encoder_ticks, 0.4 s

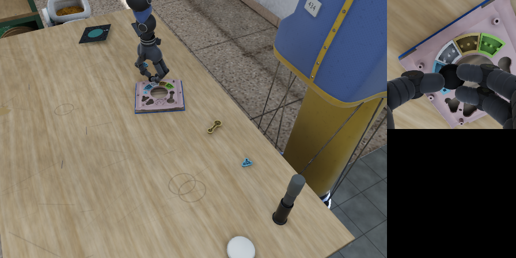R joints 92 71 -113 122 -72 -11 14, 550 -460 836, 0 -1 -100, -56 83 0, 13, tips 0 -20 159, 15 15 160, -15 16 160. Torso joints 735. Base. Camera 877 565 1696, -31 -59 -75, -89 45 1
3096,2861,766,3431,1224,1927,2210,13,0,-20,159,15,15,160,-15,16,160,735,0,0,2048

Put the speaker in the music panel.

3046,2766,787,3450,1232,1893,2326,0,0,-16,157,15,13,159,-15,13,159,745,0,0,2048
